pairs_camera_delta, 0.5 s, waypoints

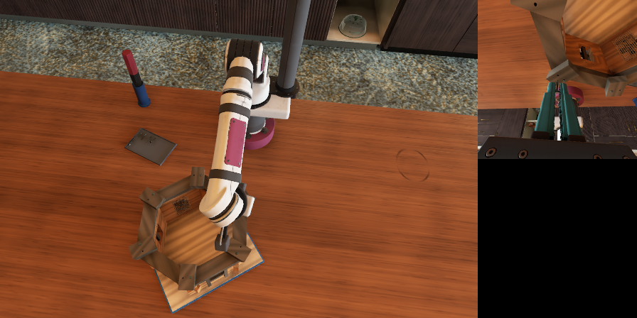R 4 94 785, 14 7 99, -95 -27 15, 6. Camera 936, 0 -53 -85

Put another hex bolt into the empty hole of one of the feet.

position x=+0 y=+4 z=+7 rotation rx=+0.5 ry=+0.4 rz=-0.1 grip=-6
